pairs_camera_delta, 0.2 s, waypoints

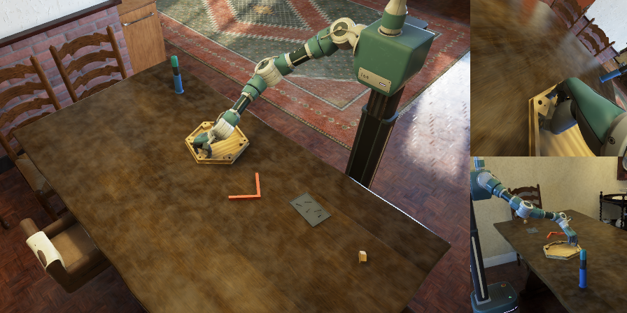R -147 -9 1703, 0 69 72, -85 -38 36, 28, tips 15 17 124, 15 77 126, 7 43 71, -10 42 61, -21 39 56. Base. Camera 2011, -2 -69 -72

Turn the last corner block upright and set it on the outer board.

position x=+3 y=-18 z=-10 grip=+3 thumb thumb_x=+1 thumb_y=-3 thumb_z=+0 index index_x=+1 index_y=+2 index_z=+0 middle middle_x=+0 middle_y=+1 middle_z=+3 ring ring_x=+0 ring_y=-1 ring_z=+5 little little_x=+0 little_y=+0 little_z=+2 | base forward=+0 left=+0 turn_left=+0.0
